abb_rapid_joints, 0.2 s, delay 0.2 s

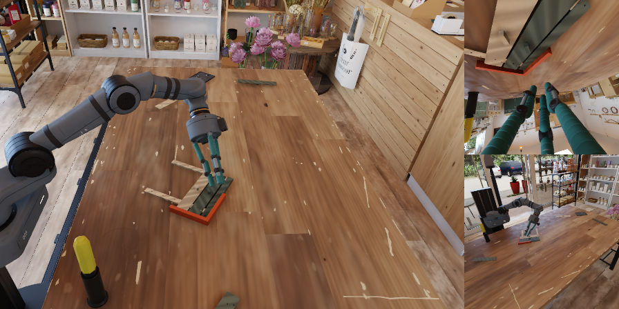R joints -51 23 58 51 -84 105 47, 664 129 101, 23 -75 -62, 72 56 -41, 22. Torso joints 585. Base. Camera 589 -669 802, 11 79 -60, 99 -9 6
MoveAbsJ [-50.7,23.0,58.0,50.9,-83.8,104.9,46.7], vmax, fine, tool0;
g_MoveTo 22.0;
Set_torso [584.7];
Set_base [0.0,0.0,0.0];

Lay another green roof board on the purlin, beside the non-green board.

MoveAbsJ [-37.3,19.0,49.0,65.2,-86.2,90.7,43.2], vmax, fine, tool0;
Set_base [0.0,0.1,0.0];
